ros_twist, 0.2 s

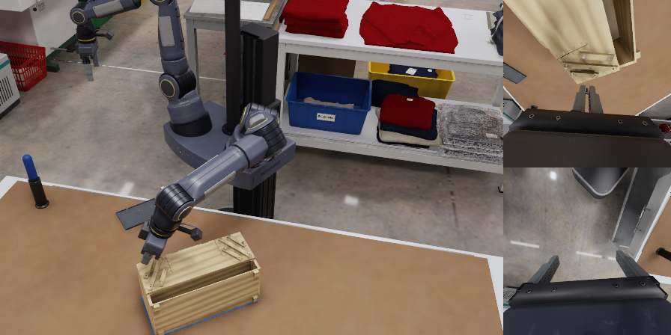R 235 -487 312, 0 0 -100, 71 71 0, 110. L 652 319 203, 25 -33 -91, 82 57 2, 6. Base. Camera 1133 1082 1186, -60 -51 -62, -66 75 2

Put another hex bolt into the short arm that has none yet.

right_twist: {linear: {x: 0.000, y: 0.002, z: 0.001}, angular: {x: 0.00, y: 0.00, z: 0.00}}
right_gripper: {position: 0.110}
left_twist: {linear: {x: 0.034, y: 0.052, z: -0.065}, angular: {x: -0.17, y: -0.09, z: 0.03}}
left_gripper: {position: 0.000}
cmd_vel: {linear: {x: 0.000, y: 0.000}, angular: {z: 0.00}}
